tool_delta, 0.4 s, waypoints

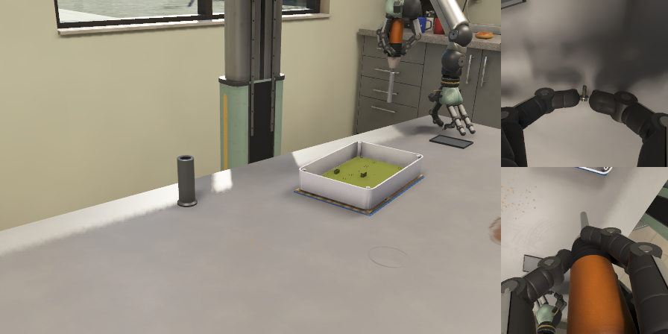R 404 196 1443, -4 100 3, -93 -5 37, 29, tips 0 -19 144, 23 6 146, 0 28 145, -23 6 146. L 678 504 1737, 0 100 0, -48 0 88, 8, tips 0 13 129, 23 -101 130, 0 -12 131, -23 -101 130. Base. Camera 514, 0 35 94, 100 -1 0

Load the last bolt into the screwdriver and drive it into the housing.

R500500499500500500485t500524489i500490495m500479492r500492496 L501499510500500499501t500500500i500498499m500500500r500498499 B500500500
